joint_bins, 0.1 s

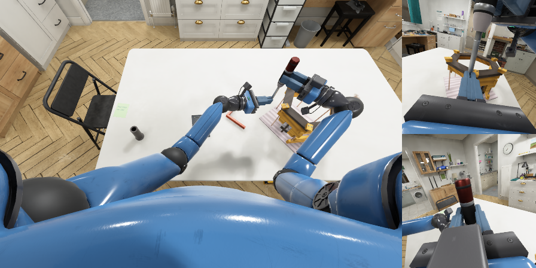R joints 40 16 104 91 -90 -60, 549 -319 377, 63 77 1, 77 -63 0, 30. L joints -35 29 63 81 -45 98, 550 -306 233, 18 -98 -10, -98 -18 0, 2. Torso joints 681. Base. Head 0 64. Camera 93 0 826, 44 0 -90, 0 -100 0

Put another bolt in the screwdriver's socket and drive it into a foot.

128 128 128 128 128 128 0 128 128 128 128 128 128 46 128 128 128 128 128 128
